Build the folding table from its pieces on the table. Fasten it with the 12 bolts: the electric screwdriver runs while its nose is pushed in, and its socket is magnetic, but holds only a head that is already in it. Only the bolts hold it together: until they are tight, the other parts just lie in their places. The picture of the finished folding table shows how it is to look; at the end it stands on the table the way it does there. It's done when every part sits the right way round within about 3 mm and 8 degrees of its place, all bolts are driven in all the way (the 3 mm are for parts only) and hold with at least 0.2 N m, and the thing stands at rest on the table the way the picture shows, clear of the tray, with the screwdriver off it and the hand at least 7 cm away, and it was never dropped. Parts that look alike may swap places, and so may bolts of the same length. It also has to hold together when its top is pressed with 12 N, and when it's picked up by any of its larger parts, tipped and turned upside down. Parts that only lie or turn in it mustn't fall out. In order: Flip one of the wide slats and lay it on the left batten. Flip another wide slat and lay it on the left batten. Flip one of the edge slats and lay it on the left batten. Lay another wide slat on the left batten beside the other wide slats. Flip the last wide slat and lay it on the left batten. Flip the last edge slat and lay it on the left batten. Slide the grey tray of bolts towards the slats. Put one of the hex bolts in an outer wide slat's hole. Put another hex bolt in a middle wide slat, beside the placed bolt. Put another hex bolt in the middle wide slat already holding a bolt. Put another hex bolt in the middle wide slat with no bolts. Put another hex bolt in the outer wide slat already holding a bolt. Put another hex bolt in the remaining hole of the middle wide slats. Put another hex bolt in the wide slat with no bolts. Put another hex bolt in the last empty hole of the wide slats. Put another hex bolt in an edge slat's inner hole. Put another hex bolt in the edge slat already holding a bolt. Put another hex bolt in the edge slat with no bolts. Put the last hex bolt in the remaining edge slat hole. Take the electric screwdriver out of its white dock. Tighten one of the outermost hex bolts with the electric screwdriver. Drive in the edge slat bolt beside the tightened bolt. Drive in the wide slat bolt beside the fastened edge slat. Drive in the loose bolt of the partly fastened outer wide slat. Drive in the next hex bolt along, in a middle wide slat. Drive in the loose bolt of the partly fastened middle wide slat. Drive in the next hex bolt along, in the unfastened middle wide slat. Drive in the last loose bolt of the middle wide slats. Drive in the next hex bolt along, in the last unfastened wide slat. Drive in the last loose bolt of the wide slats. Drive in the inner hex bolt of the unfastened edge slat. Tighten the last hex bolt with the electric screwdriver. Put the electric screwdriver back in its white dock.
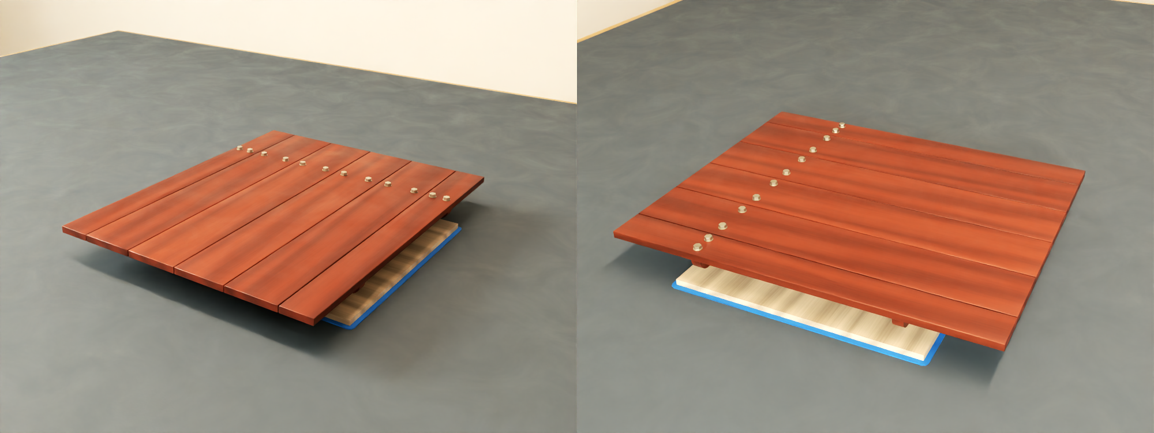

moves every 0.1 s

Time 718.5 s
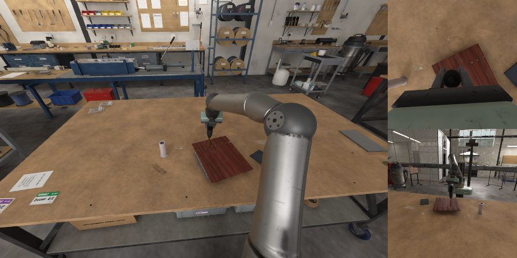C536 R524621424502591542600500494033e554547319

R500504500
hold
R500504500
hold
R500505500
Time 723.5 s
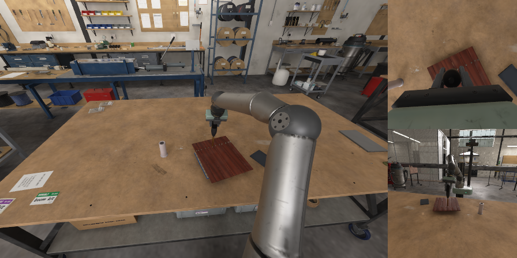C536 R530620427503591542600500494033e557549320

R500503499
R500504500
R501503500
R500505500
hold
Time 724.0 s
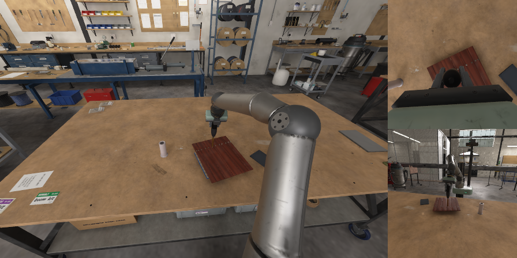C536 R530621427502591542600500494033e557549320

R500504500
R501504500
hold
hold
R500504499
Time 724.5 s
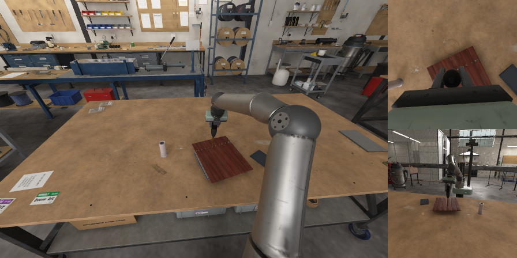C536 R530621427502591542600500494033e558549320

hold
hold
hold
R500504500
hold
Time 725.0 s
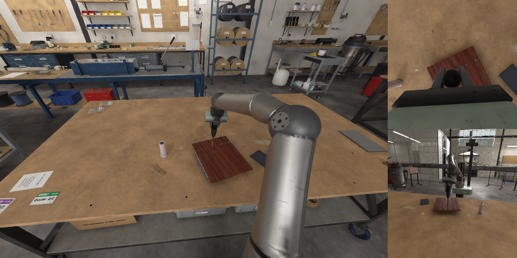C536 R530621427502590543600500494033e557549320

hold
hold
hold
hold
R500504500
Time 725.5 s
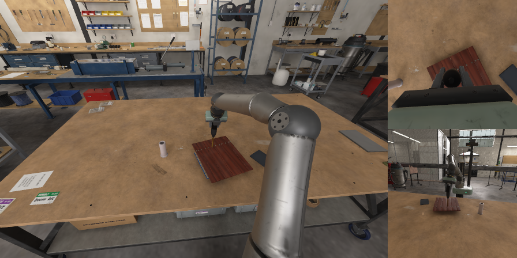C536 R530621427503590543600500494033e557549320

hold
hold
R500504501
hold
hold
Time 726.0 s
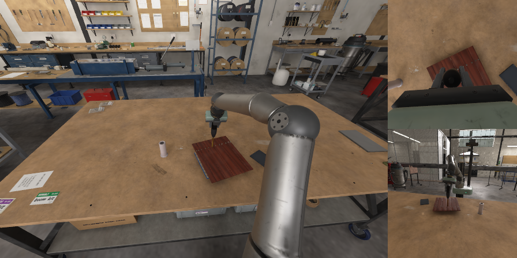C536 R530622427503591542600500494033e557549320

hold
hold
R501503500
R501504500
hold
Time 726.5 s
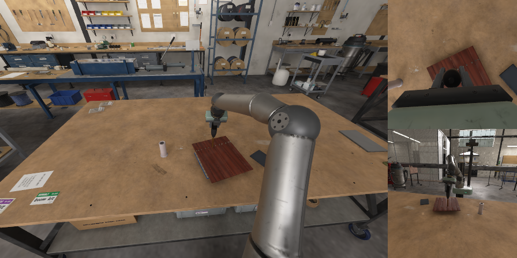C536 R530622427502591542600500494033e557549320

R500504500
hold
R500504500
hold
R500505500
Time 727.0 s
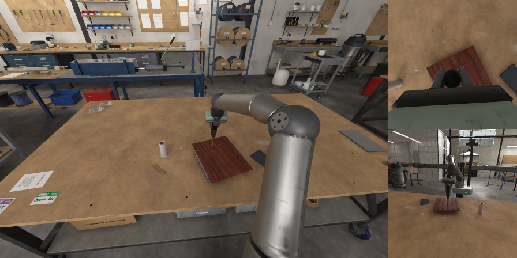C536 R530622427502591542600500494033e557549320

hold
R500504500
hold
hold
hold
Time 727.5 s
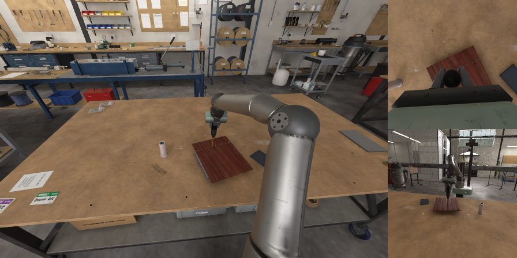C536 R530622427502591542600500494033e557549320

hold
hold
hold
hold
hold
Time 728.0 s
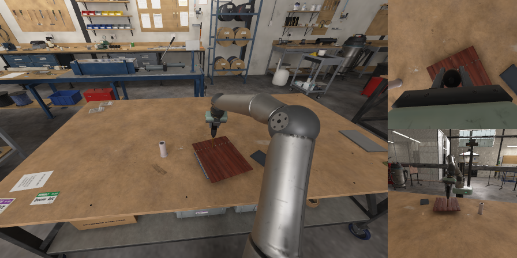C536 R530622427502591542600500494033e557549320

hold
hold
hold
hold
hold
hold
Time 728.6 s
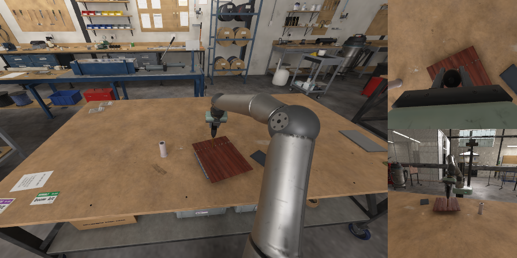C536 R530622427502591542600500494033e557549320

hold
hold
hold
hold
hold
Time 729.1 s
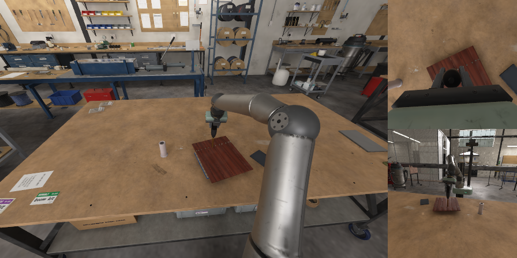C536 R530622427502591542600500494033e557549320

hold
hold
hold
hold
hold
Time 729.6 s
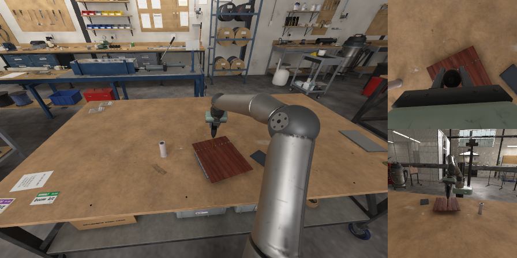C536 R530622427502591542600500494033e557549320

hold
hold
hold
hold
hold
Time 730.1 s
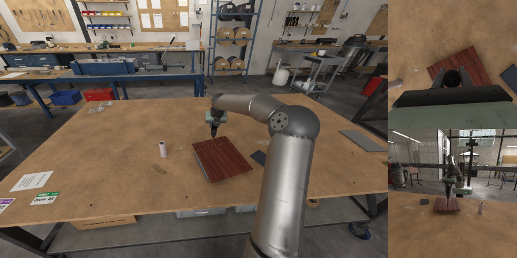C536 R530622427502591542600500494033e557549320

hold
hold
hold
hold
hold
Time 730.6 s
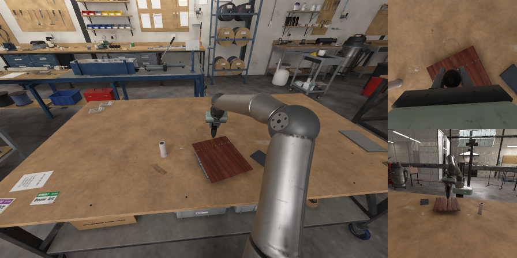C536 R530622427502591542600500494033e557549320

hold
hold
hold
hold
hold
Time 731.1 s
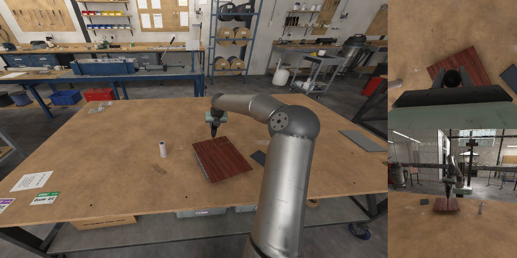C536 R530622427502591542600500494033e557549320

hold
hold
hold
hold
hold
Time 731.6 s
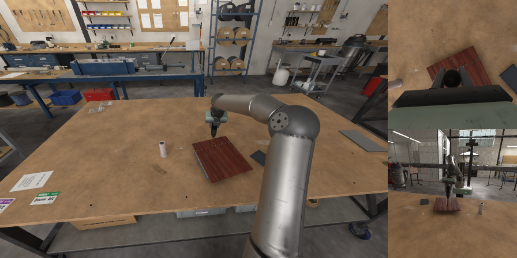C536 R530622427502591542600500494033e557549320

hold
hold
hold
hold
hold
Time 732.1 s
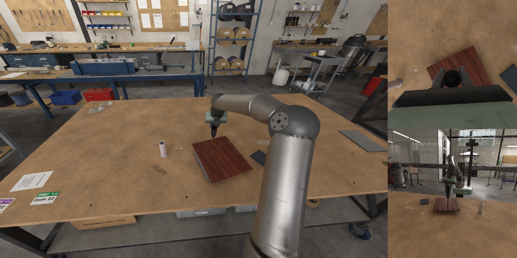C536 R530622427502591542600500494033e557549320

hold
hold
hold
hold
R500501500
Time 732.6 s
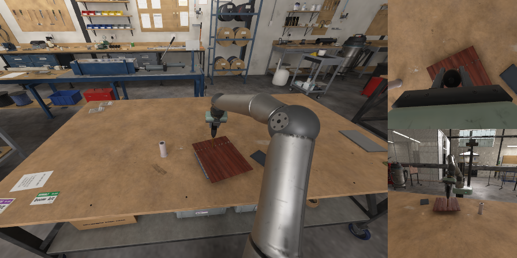C536 R530622427503591542600500494033e557549320

R500498500
R500494500
R501489500
R504487501
R507492503
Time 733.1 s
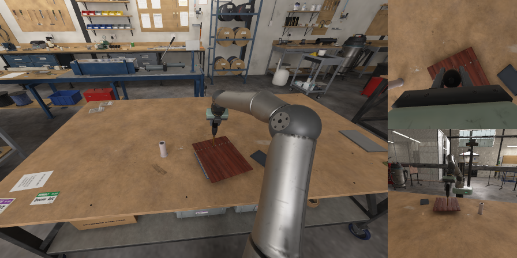C536 R531618427503591542600500494033e557548319

R509497505
R510499504
R507501502
R503502501
R501502500
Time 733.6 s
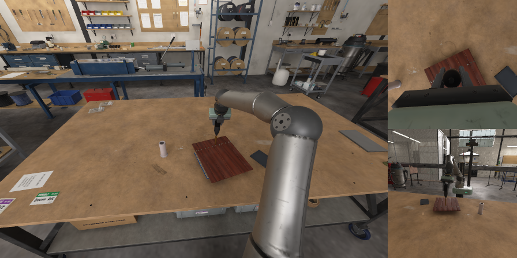C536 R535619429503591542600500494033e559550320

R501502499
hold
R500500500
R500500500
R500501500
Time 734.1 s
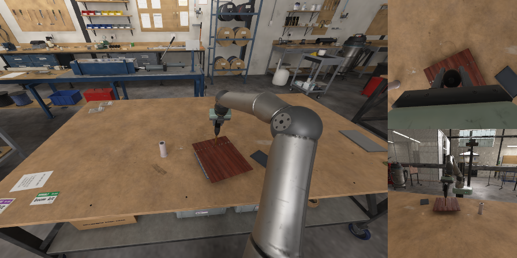C536 R535620429503591542600500494033e559550320

hold
R500501499
R500503499
R500504499
R500506500
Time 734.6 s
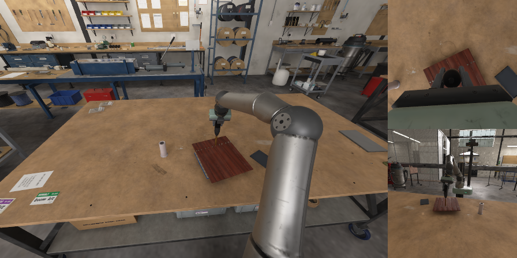C536 R535620429503590543600500494033e559550320

R500506499
R500506500
hold
hold
R500505500
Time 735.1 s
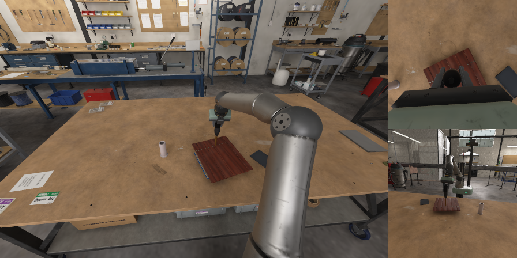C536 R535621429503591542600500494033e559550320

hold
hold
hold
hold
R500504500
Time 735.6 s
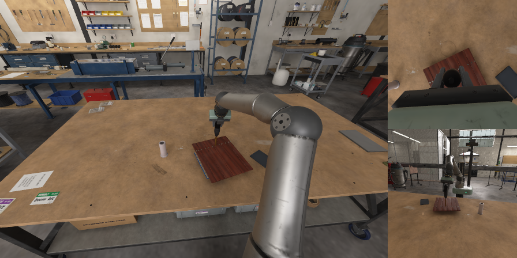C536 R535621429503591542600500494033e559550320

hold
hold
R500504500
hold
hold
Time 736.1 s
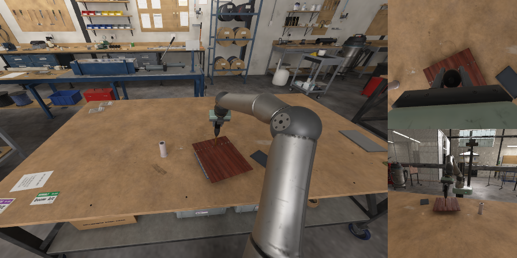C536 R535621429503591542600500494033e559550320

R500504500
hold
hold
hold
R500504500
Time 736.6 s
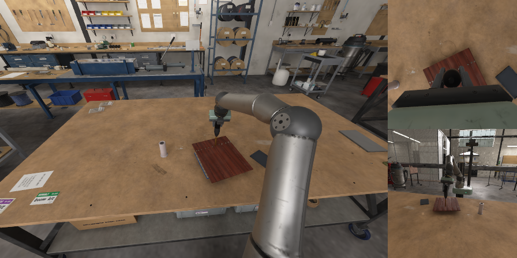C536 R535621429503591542600500494033e559550320

hold
hold
hold
R500504500
hold
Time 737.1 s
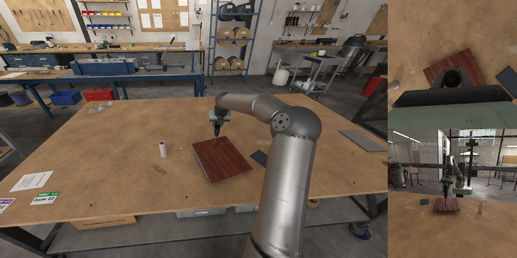C536 R535621429503591542600500494033e559550321

hold
R500504501
hold
R500504500
hold
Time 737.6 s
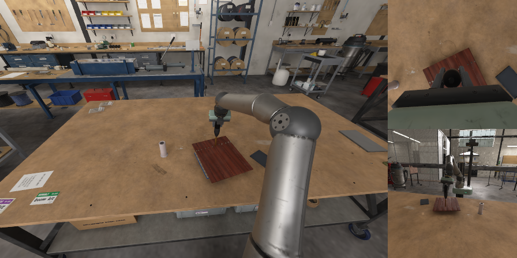C536 R535622429503591542600500494033e559550321

R500504500
hold
R500504500
hold
hold
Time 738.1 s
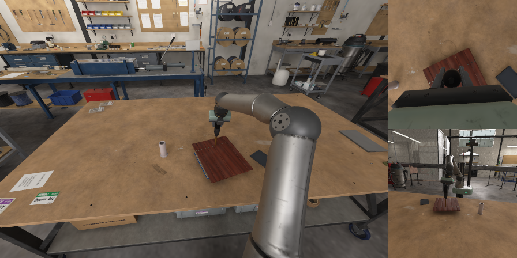C536 R535622429503591542600500494033e559550321

hold
R501504500
hold
R500504500
R500504500
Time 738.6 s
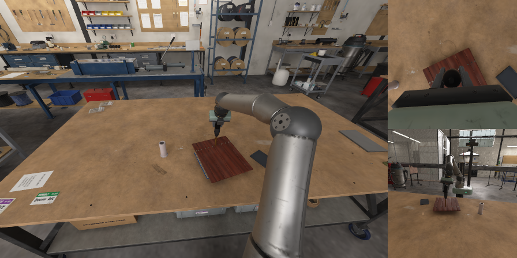C536 R535622429503591542600500494033e559550321

hold
hold
hold
hold
hold
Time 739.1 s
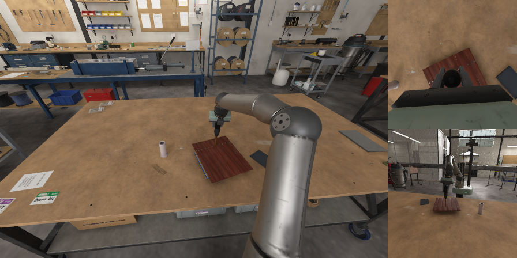C536 R535622429502591542600500494033e559550321

hold
hold
hold
hold
hold
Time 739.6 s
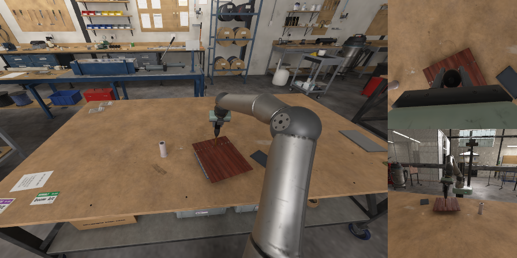C536 R535622429503591542600500494033e559550321

hold
hold
hold
hold
hold
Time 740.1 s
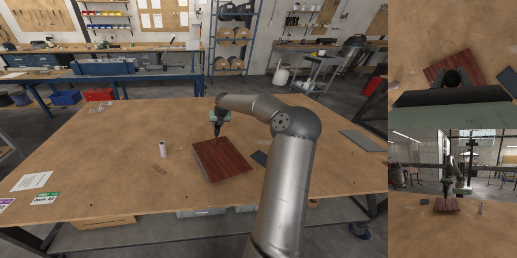C536 R535622429503591542600500494033e559550321

hold
hold
hold
hold
hold
